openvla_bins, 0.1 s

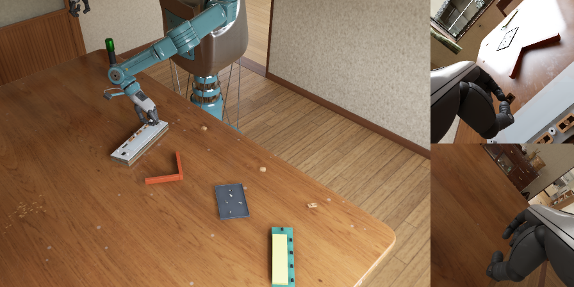R -618 -590 1929, 2 76 64, -59 53 -61, 15, tips 17 26 107, 17 68 108, 6 43 74. L -247 -69 1586, 13 81 58, -83 -23 51, 0, tips 18 -36 106, 19 -54 107, 6 -44 66. Base. Camera 1044, -1 -77 -64

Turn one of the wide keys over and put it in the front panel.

128 128 128 128 128 128 41 128 128 128 128 128 128 128 128 128 128 128 128 128 128 128 0 128 128 128 128 128 129 128 128 128 128 111 131
